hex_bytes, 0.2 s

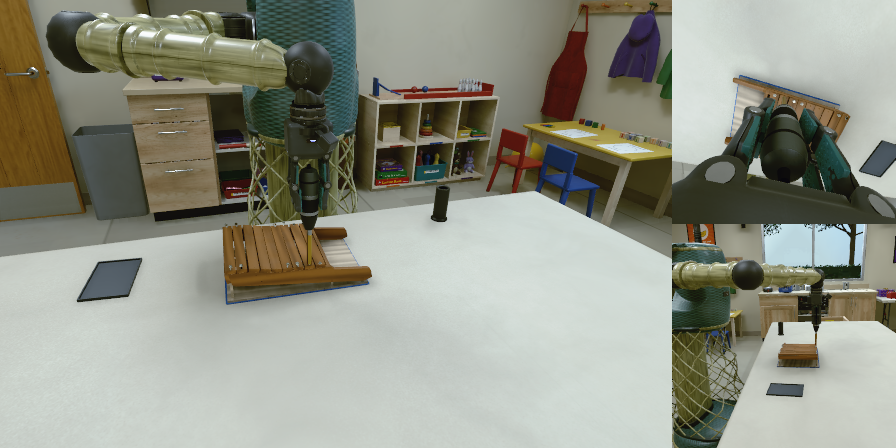R -46 304 721, 0 100 -1, -97 0 -25, 35. Base. Camera 517, 1 45 89, 100 -2 0

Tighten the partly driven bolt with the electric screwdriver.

801802806800800800C61800800800
